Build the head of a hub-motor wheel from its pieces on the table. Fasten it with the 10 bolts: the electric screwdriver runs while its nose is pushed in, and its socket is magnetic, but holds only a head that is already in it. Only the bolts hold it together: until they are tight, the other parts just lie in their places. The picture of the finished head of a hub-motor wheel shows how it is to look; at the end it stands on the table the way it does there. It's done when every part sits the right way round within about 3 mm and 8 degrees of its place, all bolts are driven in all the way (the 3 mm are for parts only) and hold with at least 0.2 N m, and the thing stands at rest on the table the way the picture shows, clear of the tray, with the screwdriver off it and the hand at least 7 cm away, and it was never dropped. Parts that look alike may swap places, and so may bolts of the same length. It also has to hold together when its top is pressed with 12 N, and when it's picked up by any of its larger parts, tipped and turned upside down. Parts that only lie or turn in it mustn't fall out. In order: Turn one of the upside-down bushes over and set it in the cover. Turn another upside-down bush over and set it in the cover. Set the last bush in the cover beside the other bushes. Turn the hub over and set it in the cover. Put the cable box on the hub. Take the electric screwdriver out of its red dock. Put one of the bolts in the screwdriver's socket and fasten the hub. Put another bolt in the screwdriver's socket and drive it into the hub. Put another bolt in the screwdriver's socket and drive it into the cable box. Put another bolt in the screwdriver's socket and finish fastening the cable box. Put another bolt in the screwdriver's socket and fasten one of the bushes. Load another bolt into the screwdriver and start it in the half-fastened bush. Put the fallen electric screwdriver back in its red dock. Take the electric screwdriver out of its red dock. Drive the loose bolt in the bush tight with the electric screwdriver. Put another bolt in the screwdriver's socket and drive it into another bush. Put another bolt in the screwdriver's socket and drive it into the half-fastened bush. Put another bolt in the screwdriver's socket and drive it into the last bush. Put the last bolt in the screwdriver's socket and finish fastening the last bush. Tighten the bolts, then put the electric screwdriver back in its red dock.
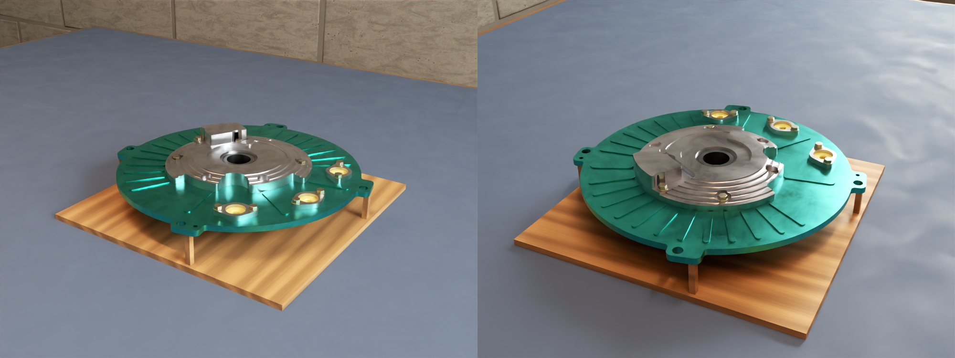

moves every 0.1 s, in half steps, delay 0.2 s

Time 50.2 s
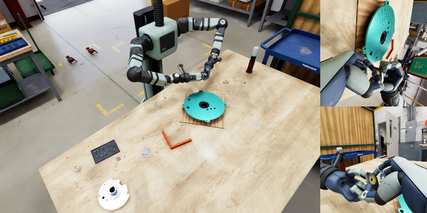C546 R557716526563545564578465448012t514521591i515556592m506537555r491535548e447677487 L555715525435458437501416555006t515474591i515448592m505462553r491464547e603674625

Lt500502500i500499500
Lt500505501i500496500
Lt500504500i500496499
Lt500502500
Li500499500
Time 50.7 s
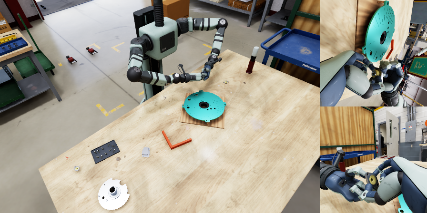C546 R557716526563545564578465448012t514521591i515556592m506537555r491536548e447677487 L555714525435458437501416555011t515477591i515446592m505462553r491464547e603674625

R498498499499500502500 L499500502
R497496495 L501502504i500501500
R494496485497500503500 L505504510t500499500i499500500m500501502r500501502
R494494473494502506500 L510506514501498498500m500501505r500501504
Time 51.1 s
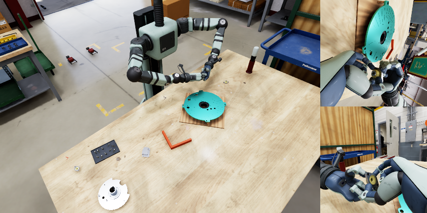C546 R556716526563545564578466448012t514521591i515556592m506537555r491536548e447677487 L555715525435458437501416555013t515478591i515444591m505462553r491464547e603674625

R494492460488502511500 L515508518503500497500r500502505
R494496448484502516500 L520508521504500493500m500500505r500501505
R494498441481504519500 L524508523508500490500m500500505r500501504
R494496441478506522500 L522508524513500487500r500500503
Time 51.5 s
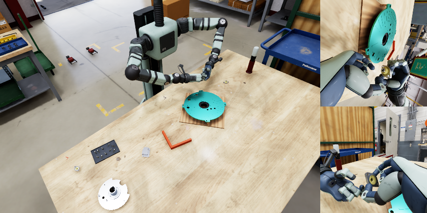C546 R556715520561551561579467449012t514521591i515556592m506537555r491536548e444673487 L557716528435459436500416554011t515478591i514444591m505463557r491466550e603674628

R491496444477506524500 L520504523515500486500
R486500451477504524500 L518504523516500484500m500500501
R483502456477504526500 L517504520516500482500
R479506460477506526500e504466506 L515502518516500482500
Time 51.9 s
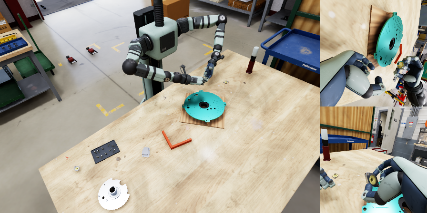C546 R554715507553569549582472450012t514521591i515556592m506537555r491536548e442663488 L562718533432471433492412546011t515477591i514444592m505464562r491466555e603669634

R476508465477506526500 L515502518516500482500e495476515
R472508470477504526500 L516500516516500482500
R471510474479504527500 L516500516516500484500
R470512476479506527500 L514502515516500484500
